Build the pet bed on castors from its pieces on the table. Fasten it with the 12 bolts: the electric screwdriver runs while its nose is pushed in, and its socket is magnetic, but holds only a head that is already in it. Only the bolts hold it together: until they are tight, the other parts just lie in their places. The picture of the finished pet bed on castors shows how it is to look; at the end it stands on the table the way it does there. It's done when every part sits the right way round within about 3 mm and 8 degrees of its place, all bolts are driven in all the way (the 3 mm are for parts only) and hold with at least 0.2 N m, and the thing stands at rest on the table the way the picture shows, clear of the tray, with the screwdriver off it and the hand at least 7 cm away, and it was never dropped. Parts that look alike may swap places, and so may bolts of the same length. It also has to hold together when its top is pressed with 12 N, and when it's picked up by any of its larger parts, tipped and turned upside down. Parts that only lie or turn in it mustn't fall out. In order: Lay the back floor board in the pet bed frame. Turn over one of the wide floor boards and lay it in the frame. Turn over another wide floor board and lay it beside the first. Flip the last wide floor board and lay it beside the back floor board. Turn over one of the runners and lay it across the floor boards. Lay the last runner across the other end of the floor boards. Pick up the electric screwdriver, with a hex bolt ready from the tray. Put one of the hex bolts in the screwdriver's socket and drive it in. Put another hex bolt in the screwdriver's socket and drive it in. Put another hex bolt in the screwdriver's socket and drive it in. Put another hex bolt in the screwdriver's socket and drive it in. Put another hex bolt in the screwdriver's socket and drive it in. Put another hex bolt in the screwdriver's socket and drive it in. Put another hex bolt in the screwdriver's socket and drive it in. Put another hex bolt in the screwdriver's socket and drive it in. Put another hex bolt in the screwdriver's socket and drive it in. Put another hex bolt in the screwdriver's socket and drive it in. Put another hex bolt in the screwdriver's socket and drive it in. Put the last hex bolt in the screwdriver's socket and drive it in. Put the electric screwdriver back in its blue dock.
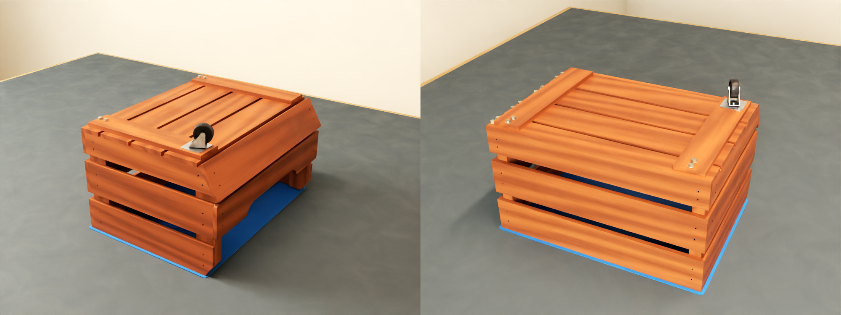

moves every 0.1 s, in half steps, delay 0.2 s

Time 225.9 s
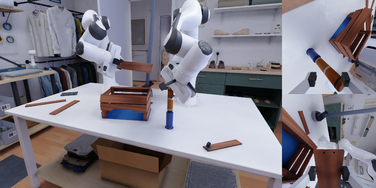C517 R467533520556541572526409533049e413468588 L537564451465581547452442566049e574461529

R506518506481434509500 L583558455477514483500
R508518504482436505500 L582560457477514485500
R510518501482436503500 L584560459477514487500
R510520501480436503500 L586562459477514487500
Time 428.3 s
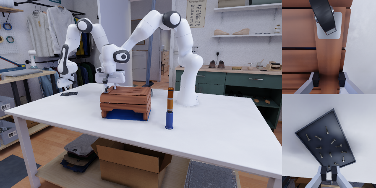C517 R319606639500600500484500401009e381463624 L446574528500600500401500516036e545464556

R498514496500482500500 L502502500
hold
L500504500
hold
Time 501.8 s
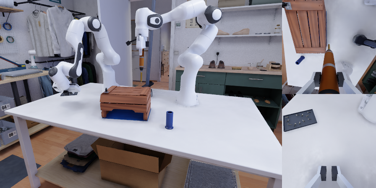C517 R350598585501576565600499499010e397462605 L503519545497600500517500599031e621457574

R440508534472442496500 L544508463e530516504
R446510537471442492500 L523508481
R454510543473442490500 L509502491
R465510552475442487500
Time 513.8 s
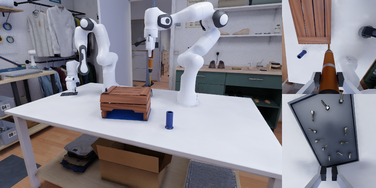C517 R339609635500600500506500600010e386460647 L514521536498600500517500599031e629461576

R502522502500496500500 L504510502
R500518502 L504508502
R498510500502498500500 L502506500
R500506500 L500508500
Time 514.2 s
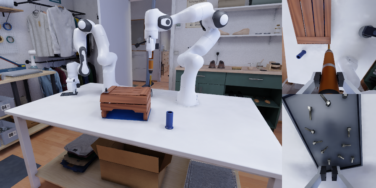C517 R339613636500600500504500600010e380463647 L515523537498600500517500599031e629462576

R500502500 L500508500
R500502500 L500506500
R500504500
L500502500
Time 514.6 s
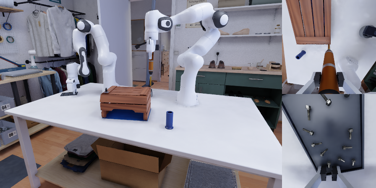C517 R339614636500600501503499600010e379464646 L515525537498600500517500599031e629462576

L500502500
L500504500
R500500500500500500497
hold
R500500500500500500505
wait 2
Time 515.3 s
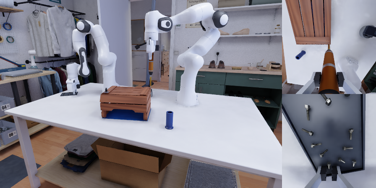C517 R339614636500600501503499600010e379464646 L515525537498600500517500599031e629462576

R500500500500500500505
hold
hold
R500500500500500500505
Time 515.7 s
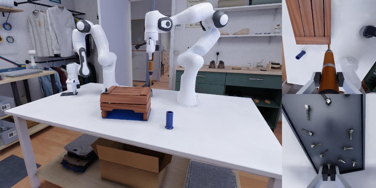C517 R339614636500600501503499600003e379464646 L515525537498600500517500599031e629462576

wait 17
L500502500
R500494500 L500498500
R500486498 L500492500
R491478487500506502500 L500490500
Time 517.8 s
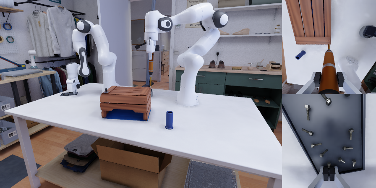C517 R339614636500600501503499600002e379464646 L515525537498600500517500599031e629462576

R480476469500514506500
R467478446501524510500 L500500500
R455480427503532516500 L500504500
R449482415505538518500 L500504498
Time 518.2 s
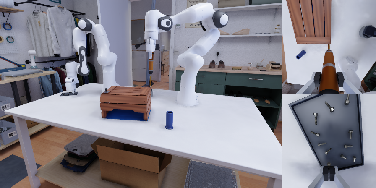C517 R336610631497600501511500599002e383461642 L515524537498600500517500599031e629462576

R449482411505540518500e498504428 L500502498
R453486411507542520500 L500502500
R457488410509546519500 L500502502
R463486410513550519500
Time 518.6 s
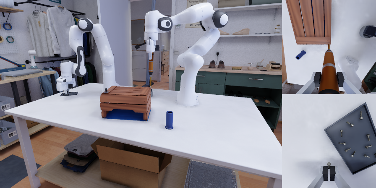C517 R326606614486599507540500592003e382462627 L515525536498600500517500599031e629462576

R469486410515554519500
R481486413517554519500
R491486422519556517500
R506488432521556515500
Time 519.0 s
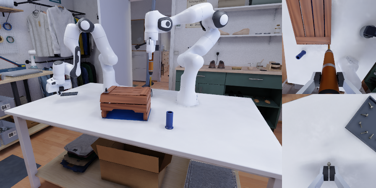C517 R318604595478595523572499570002e386464613 L515525537498600500517501599031e629462576

R516488439523556513500
R531488444525554511500
R541490451526556506500
R556492459526556502500
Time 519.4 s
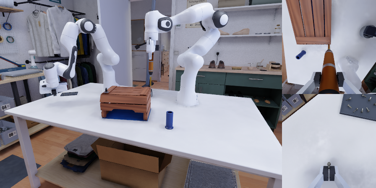C517 R319601580483587546594500534002e389467602 L515525537498600500517501599031e629462576

R564492464526556498500
R572492468526556496500e494526468
R578492471526556494500
R583492475525558490500
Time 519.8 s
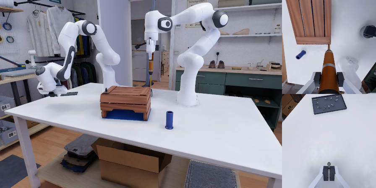C517 R331599572504577564600501493002e389472594 L515525537498600500517501599031e629462576

R589492477525558486500
R593494478523558485500
R595492474521558483500
R597492474519558481500
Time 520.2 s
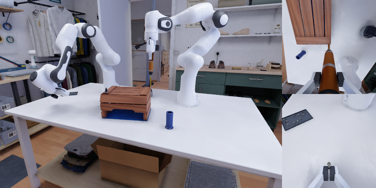C517 R349597566536564568588501453002e388477589 L515525537498600500517501599031e629462576

R597492474517558479500
R596492472515560477500
R594492470513560475500
R594492470509560475500
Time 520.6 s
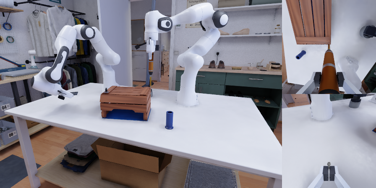C517 R369595561568549554562501421002e386479588 L515525537498600500517501599031e629462576

R594492468506560474500 L500502500
R592492464504560474500
R590494463502560474500
R586494463500558474500
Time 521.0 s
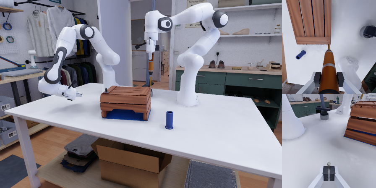C517 R389594554592532523524500403002e385477590 L515525537498600500517501599031e629462576

R582494465497554476500
R565494474497540484500
R541496483498526492500
R520498493498512496500
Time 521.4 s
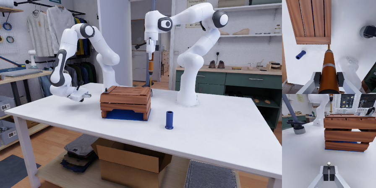C517 R408593547598514486485500401002e386475592 L515525537498600500517501599031e629462576

hold
R500500500500502500500
hold
hold
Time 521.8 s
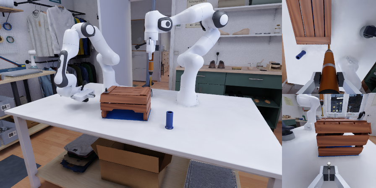C517 R411592545597512478478500402002e386475592 L515525537498600500517501599031e629462576

hold
L498502502
L496500502
hold
L496500498
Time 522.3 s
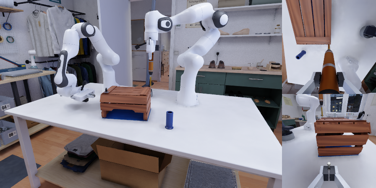C517 R411592545597512477477500403002e386475592 L515525537498600499517501599031e628461576

L500498494
L502496494
L504496496
L506498500
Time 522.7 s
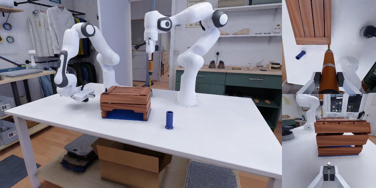C517 R411592545597512477477500403002e386475592 L514526536498600501517500599031e628461576

L506498502
L504498504
L502498504
L500498506
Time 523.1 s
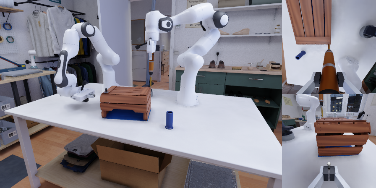C517 R411592545597512477477500403002e386475592 L515526536497600500517500599031e630462577

L498498506500500498500
L496498504
L494498502
L492498500502500498500
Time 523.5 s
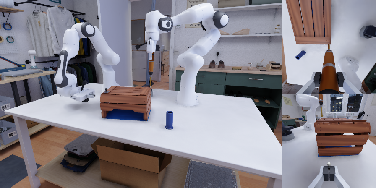C517 R411592545597512477477500403002e386475592 L515526537497600499517501599031e630462577

L494498496
L496498494
L500498492
L502498492500500502500
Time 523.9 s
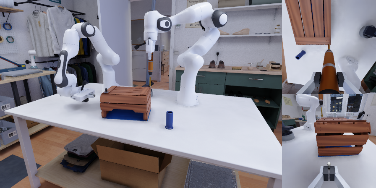C517 R411592545597512477477500403002e386475592 L514526537499600500517500599031e627461576

L506498494
L508498498
L508498502
L506498504
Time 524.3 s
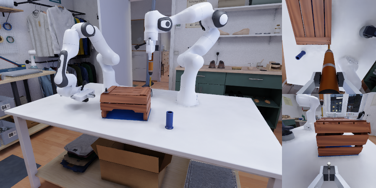C517 R411592545597512477477500403002e386475592 L515526536498600501517499599031e628461576

L504498506
L502498508498500498500
L498498508
L496498506
